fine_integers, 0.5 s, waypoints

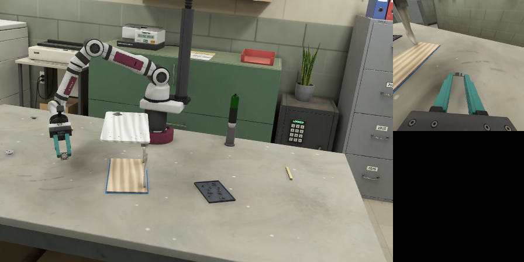R 418 -226 46, 73 49 -47, 52 -85 -8, 27. Camera 1778 473 669, -94 -15 -32, -19 98 9
41752,-22629,4556,-23520,-5977,-13806,2679

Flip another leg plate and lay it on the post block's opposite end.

43848,-27223,2046,-23904,-4364,-16456,2287
